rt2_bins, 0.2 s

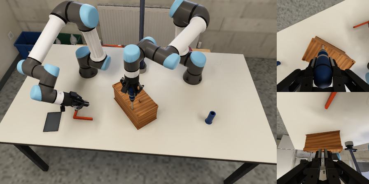R 523 -294 215, -30 67 -68, -91 -42 -1, 7. L 495 -14 319, 2 -1 -100, -37 -93 0, 34. Camera 1195 72 1197, -62 -5 -78, -8 100 0

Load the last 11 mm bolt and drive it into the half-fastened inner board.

0 128 128 128 128 128 128 229 128 127 127 128 128 128 183
